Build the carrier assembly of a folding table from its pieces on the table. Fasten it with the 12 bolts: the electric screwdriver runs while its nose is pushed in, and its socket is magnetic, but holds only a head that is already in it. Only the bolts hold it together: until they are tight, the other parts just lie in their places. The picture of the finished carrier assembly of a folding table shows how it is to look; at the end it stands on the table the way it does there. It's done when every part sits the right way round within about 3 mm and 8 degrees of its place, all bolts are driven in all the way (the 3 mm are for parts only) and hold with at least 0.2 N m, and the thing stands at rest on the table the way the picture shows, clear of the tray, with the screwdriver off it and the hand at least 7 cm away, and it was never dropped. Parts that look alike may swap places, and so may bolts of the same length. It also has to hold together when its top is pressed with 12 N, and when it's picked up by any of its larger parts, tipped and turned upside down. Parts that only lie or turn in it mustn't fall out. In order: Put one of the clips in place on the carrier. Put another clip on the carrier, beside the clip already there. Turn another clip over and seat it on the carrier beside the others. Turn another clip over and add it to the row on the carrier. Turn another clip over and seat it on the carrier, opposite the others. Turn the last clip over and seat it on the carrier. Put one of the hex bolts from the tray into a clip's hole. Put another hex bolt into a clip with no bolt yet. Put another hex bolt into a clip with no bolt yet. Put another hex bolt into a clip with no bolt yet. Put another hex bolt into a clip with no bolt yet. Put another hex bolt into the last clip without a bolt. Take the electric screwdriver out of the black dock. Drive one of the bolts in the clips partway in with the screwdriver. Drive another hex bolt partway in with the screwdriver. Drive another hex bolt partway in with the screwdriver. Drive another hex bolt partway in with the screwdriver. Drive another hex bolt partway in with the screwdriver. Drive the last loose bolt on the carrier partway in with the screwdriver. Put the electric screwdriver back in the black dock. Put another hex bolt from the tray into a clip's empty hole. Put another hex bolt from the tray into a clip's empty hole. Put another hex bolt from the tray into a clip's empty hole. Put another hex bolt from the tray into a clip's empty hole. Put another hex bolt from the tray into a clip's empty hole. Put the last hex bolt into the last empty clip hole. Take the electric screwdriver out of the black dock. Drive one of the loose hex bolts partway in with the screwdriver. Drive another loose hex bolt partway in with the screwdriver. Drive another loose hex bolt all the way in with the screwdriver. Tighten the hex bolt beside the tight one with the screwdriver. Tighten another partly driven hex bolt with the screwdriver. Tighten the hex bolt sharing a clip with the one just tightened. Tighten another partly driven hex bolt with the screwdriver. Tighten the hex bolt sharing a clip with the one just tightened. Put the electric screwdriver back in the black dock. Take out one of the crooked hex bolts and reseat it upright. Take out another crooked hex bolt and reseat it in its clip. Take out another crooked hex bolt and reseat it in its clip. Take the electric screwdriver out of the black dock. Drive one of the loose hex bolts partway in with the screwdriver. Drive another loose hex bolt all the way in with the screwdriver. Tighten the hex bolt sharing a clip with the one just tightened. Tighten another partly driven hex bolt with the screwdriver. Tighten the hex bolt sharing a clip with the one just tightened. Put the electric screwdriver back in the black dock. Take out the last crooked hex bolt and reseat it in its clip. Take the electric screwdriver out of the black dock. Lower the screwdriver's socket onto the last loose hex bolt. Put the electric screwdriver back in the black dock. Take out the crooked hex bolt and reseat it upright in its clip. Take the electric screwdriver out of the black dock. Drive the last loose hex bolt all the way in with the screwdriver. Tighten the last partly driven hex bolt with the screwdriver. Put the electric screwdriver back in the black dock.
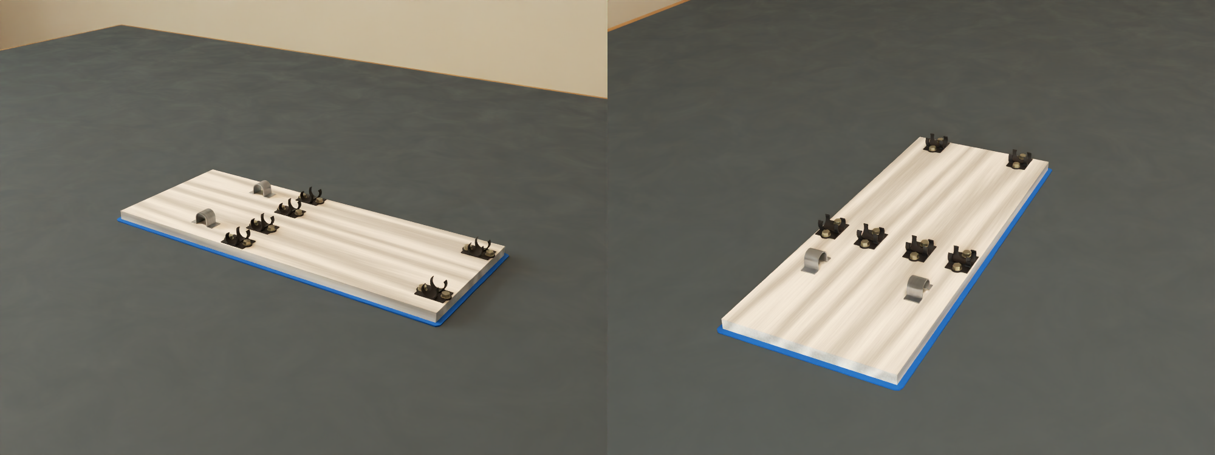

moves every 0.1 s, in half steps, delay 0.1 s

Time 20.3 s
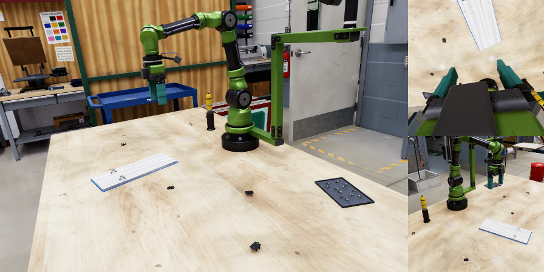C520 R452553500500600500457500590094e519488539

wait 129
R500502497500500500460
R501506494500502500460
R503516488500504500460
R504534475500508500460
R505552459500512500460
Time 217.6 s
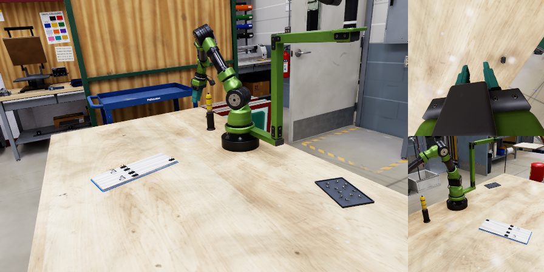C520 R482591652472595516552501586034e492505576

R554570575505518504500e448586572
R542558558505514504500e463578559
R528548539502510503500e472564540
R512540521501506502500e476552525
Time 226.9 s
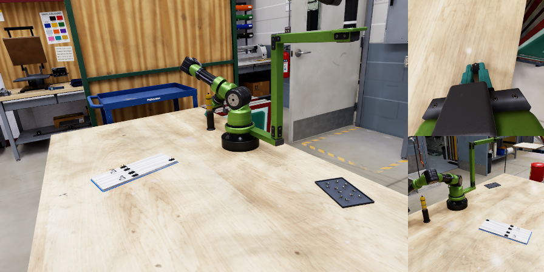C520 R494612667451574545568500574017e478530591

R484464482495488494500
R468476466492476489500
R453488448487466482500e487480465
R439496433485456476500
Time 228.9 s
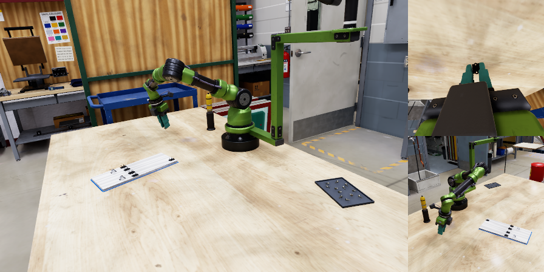C520 R438605589518594528417499556017e469529511

R469500406528448484500e554532394
R472500404529448486500
R474500403530448491500
R479502402531448495500e586544408
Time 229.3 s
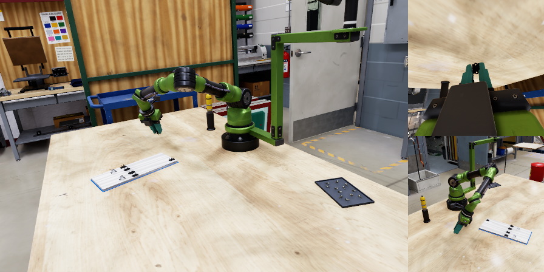C520 R432605569511584554402500520017e483536490

R482502400532448497500
R486500399533448501500
R489500397532448504500
R492502397532450507500e615562447
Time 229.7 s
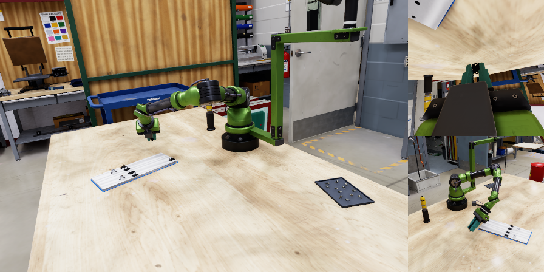C520 R428605547485568572402499481017e505546473

R494500396531450509500
R499498417526458508500e581496486
R501500440517470507500e535424511
R499502451512476506500e508410521
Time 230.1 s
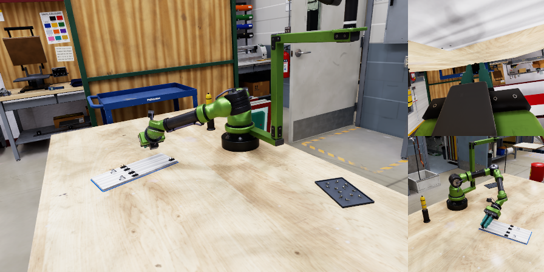C520 R428605529459552575412500452017e522546469

R499502454510478507500e502432520
R500500456510478507500e503450518
R501500447513474511500e505458516
R502500434515468514500e505464516
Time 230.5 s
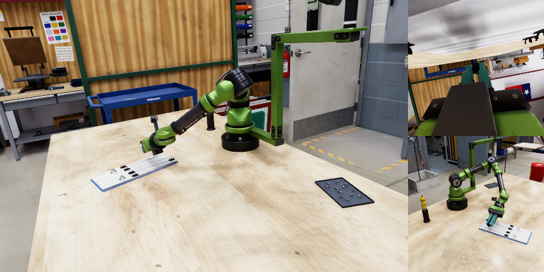C520 R428606519444543571422500437017e523534473

R503502429516466515500e505476511
R503506439512470513500e504494502
R503514456508478511500e500506497
R502522479505488506500e489512495
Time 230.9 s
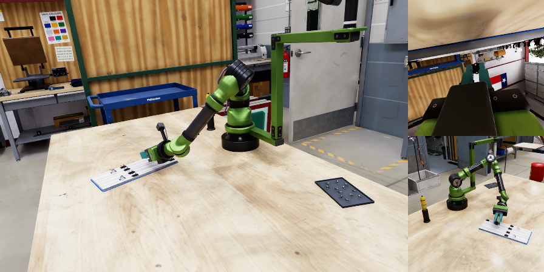C520 R429607506426531560437500422017e523532474

R500526493e480510497
R500522497e480506500
R500512500
hold
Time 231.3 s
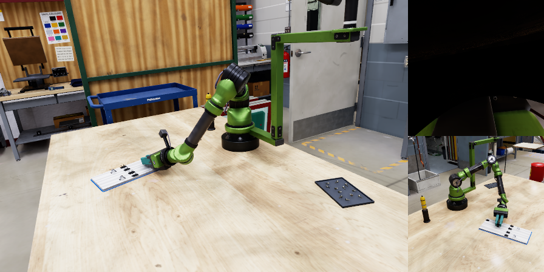C520 R429612505425529559438500421017e520533474

R500502500
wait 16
R500502500
R500504500
R500506500
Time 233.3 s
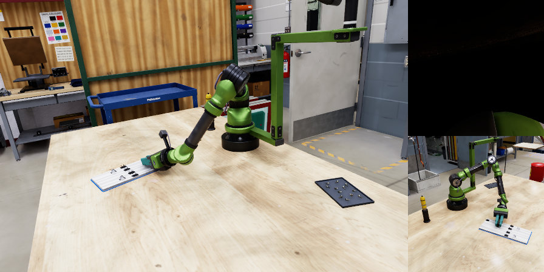C520 R429612505425530559438500421017e520534474

hold
R500502500
R500502500
hold
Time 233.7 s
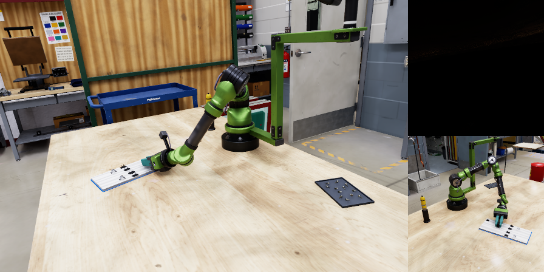C520 R429613505425530559438500421017e520534473

hold
hold
Re491492504
R500500500500500500517
hold
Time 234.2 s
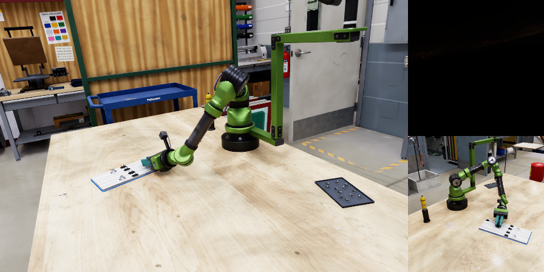C520 R429613505425530559438500421017e518533474

hold
hold
hold
hold
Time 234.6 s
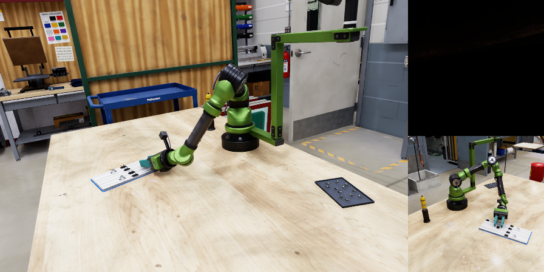C520 R429613505425530559438500421034e519533474

hold
R500496500
R500488500
R500476500499500498500e490468517
R500466500e484450529
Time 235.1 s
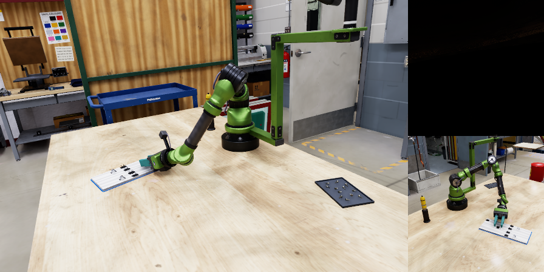C520 R429612505425530559438500421034e518530476

R502470499493500490500e474436543
R502484499484500477500
R503498500471500464500
R506508498461500449500
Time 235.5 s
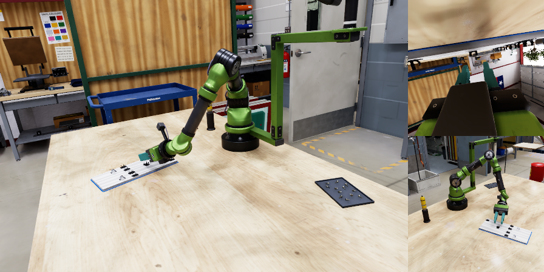C520 R430607505429543556438500421034e512515487

R506512495455500441500
R505512494454500440500
R504510495452500441500
R503510498453500442500
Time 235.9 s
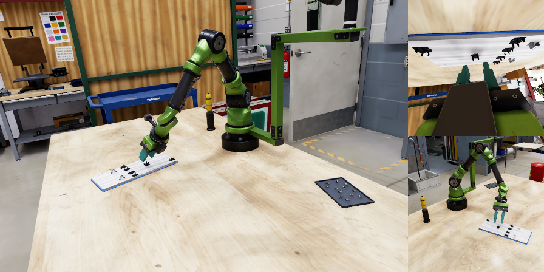C520 R431609504457583535438501421034e499502511

R502510496456500446500
R504510495461500449500
R505508496469498461500
R503504498480498475500
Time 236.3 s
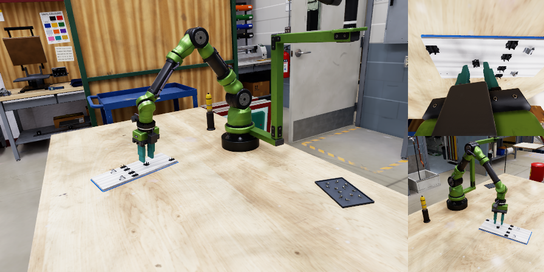C520 R432611503492599507438500422034e487502528

R502502499491500487500
R502502499496500495500
R500502500
hold
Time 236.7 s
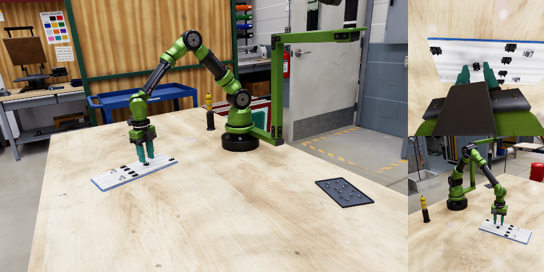C520 R432611503500600500439500421034e485503530

hold
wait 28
R500502500
R500504500
R498510501
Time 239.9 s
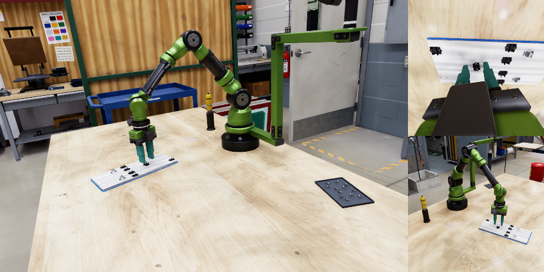C520 R432611503500600500439500421034e484503530

R497514502
R497516502
R498518501
R501516502
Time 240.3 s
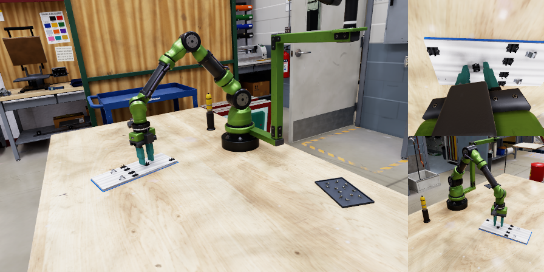C520 R431614503500600500439500421034e483505529

R500512500
R500508500
hold
R500502500
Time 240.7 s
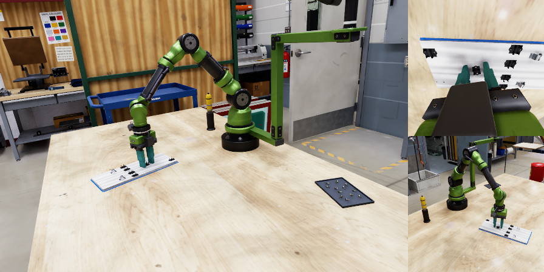C520 R431617503500600500439500421034e482505529

hold
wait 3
Re494502512
hold
hold
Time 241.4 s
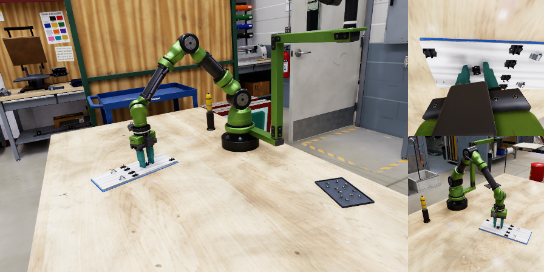C520 R431617503500600500439500421034e481506531

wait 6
R500502500500500500494
hold
hold
hold
R501502502500500500494
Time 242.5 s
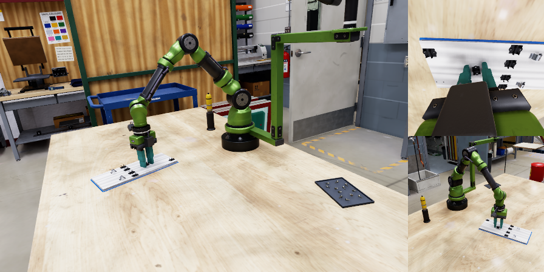C520 R431617503500600500439500421028e481506531

hold
R500502500500500500494
hold
R500502500500500500494
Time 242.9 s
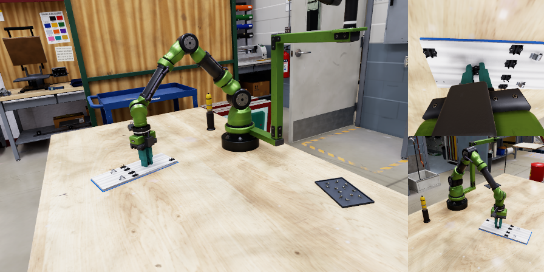C520 R431617504500600500439500421017e481506531

hold
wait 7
R500496500
R500490500
R500478500500502500500
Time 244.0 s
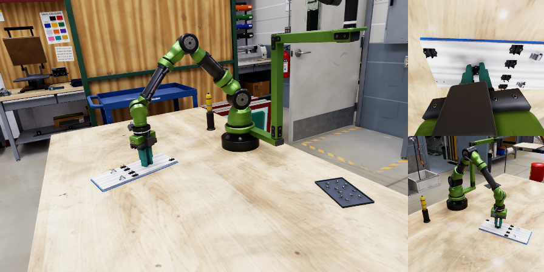C520 R431616504500600500439500421017e482505531

R500468500500504500500
R502474506500516500500
R504486512500530500500
R507496517500548500500
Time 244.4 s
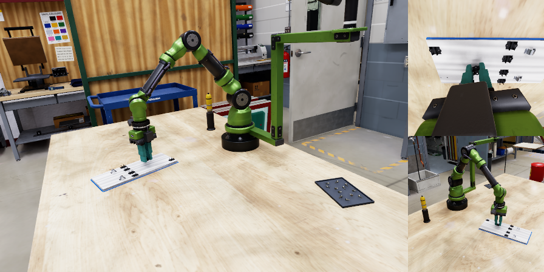C520 R432611504500600500432500427017e485503532

R508500521500564500500
R509502526500574500500
R508500529500576500500
R509500530502576499500
